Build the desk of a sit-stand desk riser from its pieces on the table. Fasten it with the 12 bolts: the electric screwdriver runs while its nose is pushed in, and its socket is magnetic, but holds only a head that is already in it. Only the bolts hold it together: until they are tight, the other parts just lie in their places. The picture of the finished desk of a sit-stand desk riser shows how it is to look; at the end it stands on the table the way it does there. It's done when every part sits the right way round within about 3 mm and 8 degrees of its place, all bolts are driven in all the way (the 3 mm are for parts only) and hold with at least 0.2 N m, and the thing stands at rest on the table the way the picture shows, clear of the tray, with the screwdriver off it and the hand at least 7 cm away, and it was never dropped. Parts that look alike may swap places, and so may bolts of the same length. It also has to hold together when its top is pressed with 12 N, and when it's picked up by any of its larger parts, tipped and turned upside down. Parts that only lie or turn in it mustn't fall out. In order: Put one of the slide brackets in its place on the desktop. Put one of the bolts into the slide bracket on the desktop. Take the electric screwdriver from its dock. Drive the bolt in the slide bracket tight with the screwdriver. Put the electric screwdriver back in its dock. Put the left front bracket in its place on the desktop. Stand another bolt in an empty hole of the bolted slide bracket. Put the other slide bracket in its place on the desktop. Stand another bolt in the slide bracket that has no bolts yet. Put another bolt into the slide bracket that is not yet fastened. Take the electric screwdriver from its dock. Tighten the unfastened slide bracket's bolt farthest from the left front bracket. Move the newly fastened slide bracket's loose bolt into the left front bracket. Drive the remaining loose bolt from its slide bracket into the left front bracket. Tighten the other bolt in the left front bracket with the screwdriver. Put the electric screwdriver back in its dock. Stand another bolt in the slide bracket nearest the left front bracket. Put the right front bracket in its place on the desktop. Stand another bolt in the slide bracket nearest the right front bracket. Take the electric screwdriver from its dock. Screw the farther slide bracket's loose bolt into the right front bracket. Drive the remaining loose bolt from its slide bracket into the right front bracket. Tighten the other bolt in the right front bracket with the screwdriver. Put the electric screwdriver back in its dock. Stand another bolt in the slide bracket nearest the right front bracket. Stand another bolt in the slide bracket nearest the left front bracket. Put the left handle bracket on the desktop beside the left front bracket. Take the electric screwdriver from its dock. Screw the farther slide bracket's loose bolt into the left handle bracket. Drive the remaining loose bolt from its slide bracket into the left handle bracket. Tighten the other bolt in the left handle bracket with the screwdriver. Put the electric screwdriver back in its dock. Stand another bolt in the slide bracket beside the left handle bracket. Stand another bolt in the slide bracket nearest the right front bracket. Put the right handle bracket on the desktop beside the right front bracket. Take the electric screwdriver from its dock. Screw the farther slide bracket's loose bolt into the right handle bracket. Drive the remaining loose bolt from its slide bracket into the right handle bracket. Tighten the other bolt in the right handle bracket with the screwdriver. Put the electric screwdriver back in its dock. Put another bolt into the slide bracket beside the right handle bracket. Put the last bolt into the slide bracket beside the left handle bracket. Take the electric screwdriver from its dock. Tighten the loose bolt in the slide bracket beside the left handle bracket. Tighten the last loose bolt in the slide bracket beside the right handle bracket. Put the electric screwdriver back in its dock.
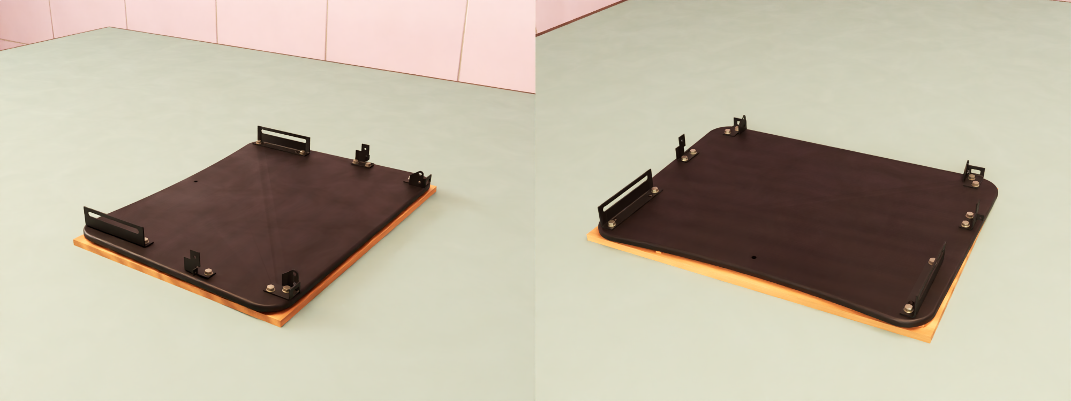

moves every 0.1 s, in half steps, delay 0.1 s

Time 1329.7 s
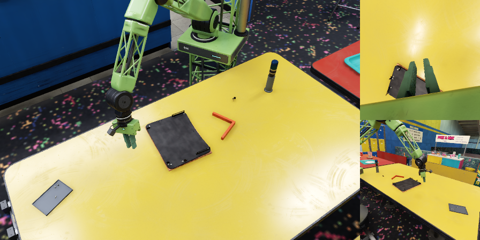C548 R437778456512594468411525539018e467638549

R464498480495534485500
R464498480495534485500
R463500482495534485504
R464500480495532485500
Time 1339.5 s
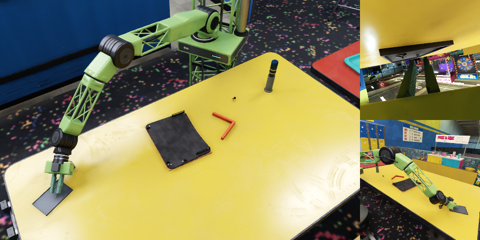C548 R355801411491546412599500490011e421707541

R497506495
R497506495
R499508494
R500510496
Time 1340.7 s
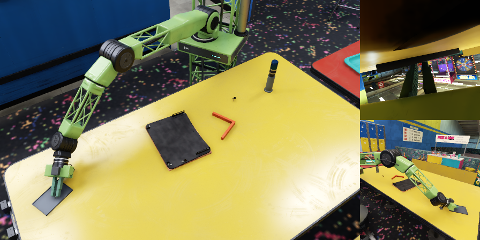C548 R354804409492546412600500491012e421712540

R502504499
R501506497
hold
R500502500
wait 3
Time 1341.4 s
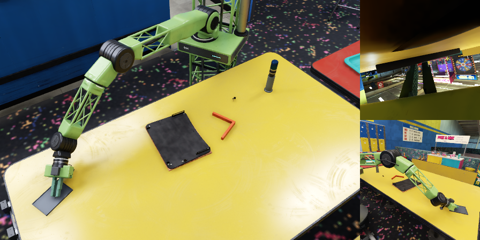C548 R354804409492546412600500492012e420713540

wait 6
R501502502500500500488
hold
hold
hold
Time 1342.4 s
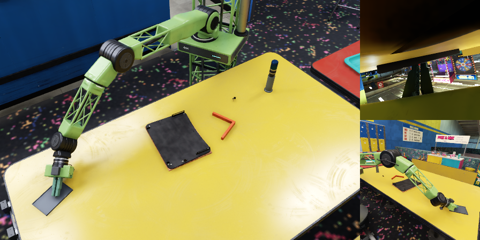C548 R354804409492546411600500492005e420712540

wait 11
R503492501
R505480502502500499500
R519466516505498497500
R538460537513496496500
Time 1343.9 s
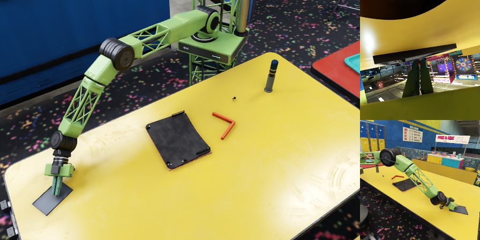C548 R355801410493547412600500492005e421710540

R554460552519496493500
R563464558524494491500
R569470560525492492500
R572470563524492495500
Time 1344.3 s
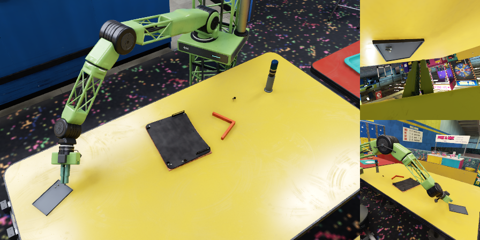C548 R367793421498558419600496495005e425690543

R574472562524494495500
R572472563524494495500
R571474566524492495500
R570476567524492495500
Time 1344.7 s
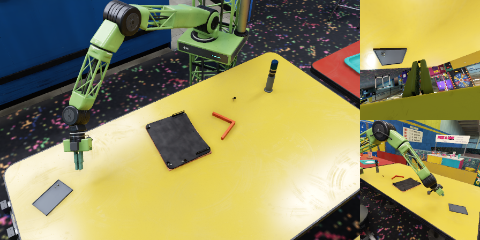C548 R383787434503571429600493498005e433670548

R571480566523494498500
R574482567524494500500
R574484567524494500500
R571484566522494500500
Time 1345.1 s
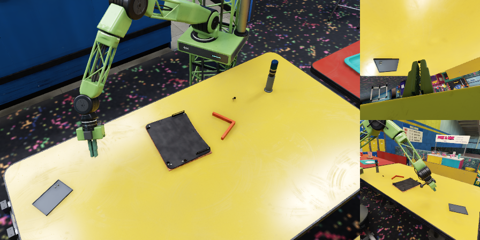C548 R398782448507581442600492502005e441654552

R572486567522492500500
R570488568523492502500
R570494568523494502500
R572496567521494503500
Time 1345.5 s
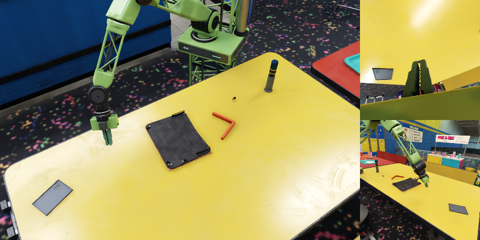C548 R414780462509589456600493505005e451641556

R574498567521492503500
R575500568522490505500
R575504568522490505500
R572506567520492506500
